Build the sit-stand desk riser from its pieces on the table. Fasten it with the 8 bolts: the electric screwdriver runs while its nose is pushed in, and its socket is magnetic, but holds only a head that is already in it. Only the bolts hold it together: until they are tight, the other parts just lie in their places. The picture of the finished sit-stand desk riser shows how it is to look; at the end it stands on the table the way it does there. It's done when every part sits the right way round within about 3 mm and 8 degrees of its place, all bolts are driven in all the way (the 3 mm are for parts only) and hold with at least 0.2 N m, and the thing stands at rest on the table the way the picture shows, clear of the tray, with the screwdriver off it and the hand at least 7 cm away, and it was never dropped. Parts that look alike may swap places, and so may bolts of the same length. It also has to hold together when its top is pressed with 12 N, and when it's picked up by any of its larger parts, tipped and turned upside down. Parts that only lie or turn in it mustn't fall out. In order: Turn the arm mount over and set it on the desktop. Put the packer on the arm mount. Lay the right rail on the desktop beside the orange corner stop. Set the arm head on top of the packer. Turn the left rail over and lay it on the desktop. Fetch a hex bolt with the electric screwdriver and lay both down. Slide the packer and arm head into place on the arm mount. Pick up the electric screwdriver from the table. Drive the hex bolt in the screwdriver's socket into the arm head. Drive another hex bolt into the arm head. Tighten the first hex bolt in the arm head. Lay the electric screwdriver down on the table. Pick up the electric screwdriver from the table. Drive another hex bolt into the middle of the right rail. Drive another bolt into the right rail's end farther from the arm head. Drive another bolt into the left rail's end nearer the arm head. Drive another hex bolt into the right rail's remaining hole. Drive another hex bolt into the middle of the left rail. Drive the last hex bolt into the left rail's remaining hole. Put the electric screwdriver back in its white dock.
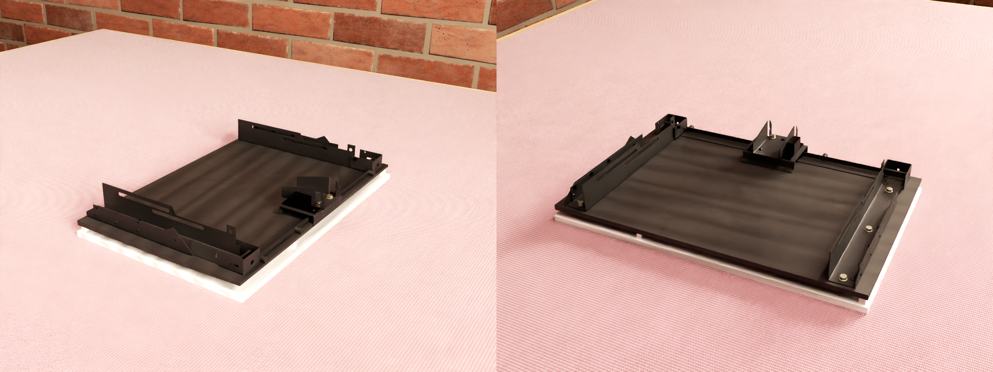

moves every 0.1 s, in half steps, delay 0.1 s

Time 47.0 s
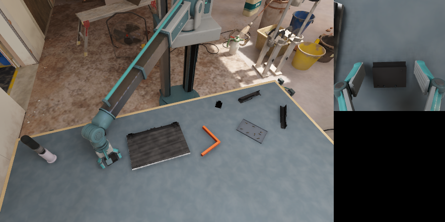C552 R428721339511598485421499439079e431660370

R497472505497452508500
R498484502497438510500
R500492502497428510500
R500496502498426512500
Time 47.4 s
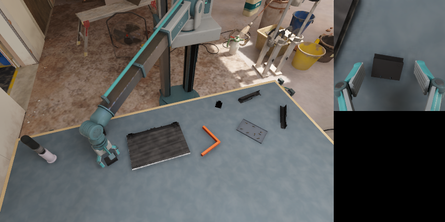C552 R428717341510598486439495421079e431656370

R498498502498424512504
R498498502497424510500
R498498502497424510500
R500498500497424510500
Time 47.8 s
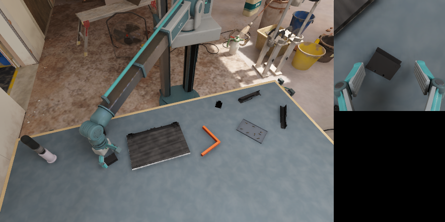C552 R427716343509599488476491403083e431655369

R500500500497424510497
R500498500499424510500
R498498500499424510500
R500496500499424508500
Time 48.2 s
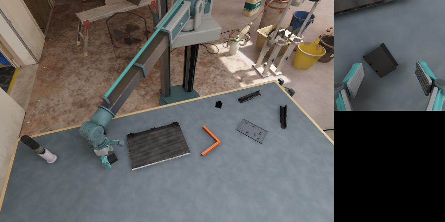C552 R426716344508599491518489402081e432655369

R500498500499424508500
R500498500499424508500
R498498500499424508500
R498498500501424508500
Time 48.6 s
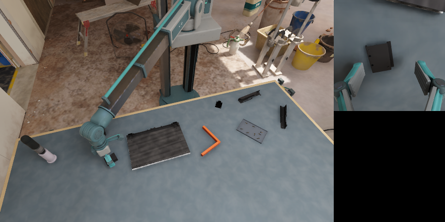C552 R425716345506600493556491418081e432654367

R498498502501424506504
R498498500501424506500
R498498500501424506500
R500498500501424506497
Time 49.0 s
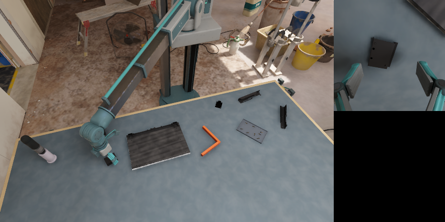C552 R423716345505600496585493447085e433654367

R500498502501424506500
R498498502503424506500
R498498502503424506500
R498498500503424504500
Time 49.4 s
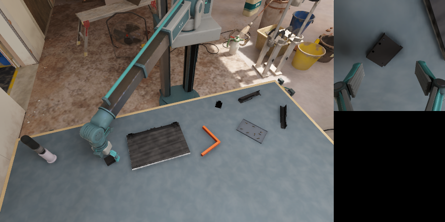C552 R422715345503600498599497486082e433654366

R500496500503424504500
R498496500503424504500
R500498502503424504500
R500506502503428504504
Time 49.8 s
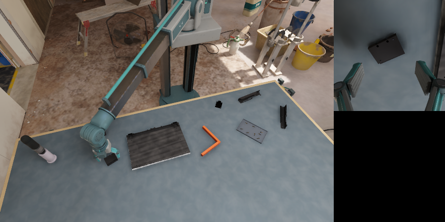C552 R420715344501600501596499527082e434653365

R500514502502434502500
R502526500502452502500
R500540500502472500496
R500544500
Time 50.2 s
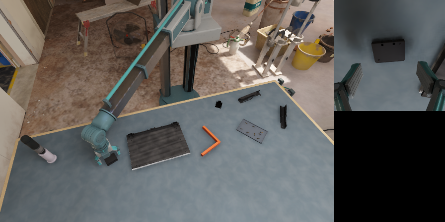C552 R420717343499600502582499557086e434654364

R498542502
R498530502500500500507
R498520502
R500512502
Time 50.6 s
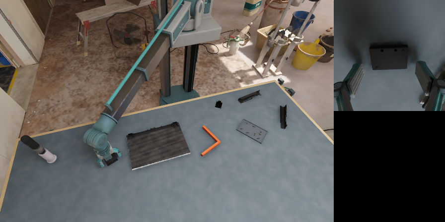C552 R420723343500600503580499560083e434660364

R500508500
R500504500
hold
hold
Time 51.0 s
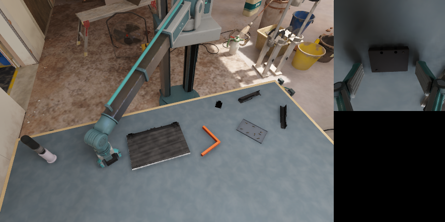C552 R420724343500600502580499560083e434662364

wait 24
R500500500500500500467
hold
hold
hold
hold
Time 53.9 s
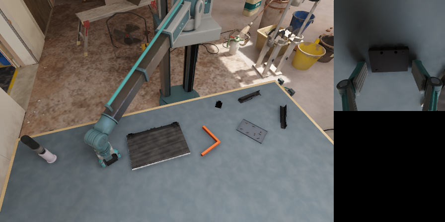C552 R420724343500600502580499560065e434662364

hold
hold
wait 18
R500490500
R500474500
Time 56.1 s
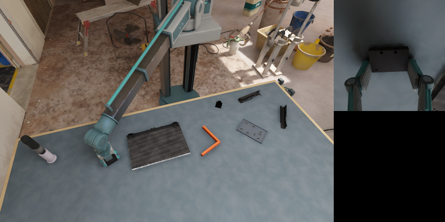C552 R420724343499600503580499560058e434662364

R509452505
R520434513500502500500
R540430527498506500500
R563442545498512500500
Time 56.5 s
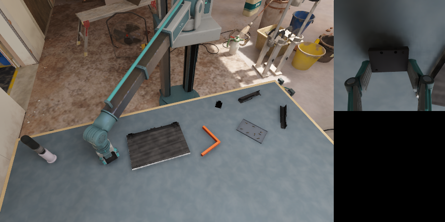C552 R421717344500600502581499559058e435657364

R582458561498516500500
R595468569498518498500
R601472572498518498500
R604476574498518498500
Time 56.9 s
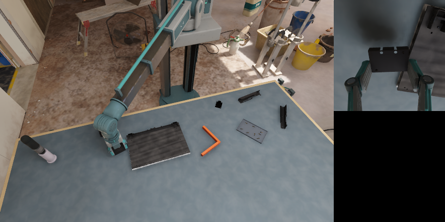C552 R434710354500600501585500552058e446649374

R606478574498518498500
R606480574498518498500
R604482574498518498500
R604482576498518498500
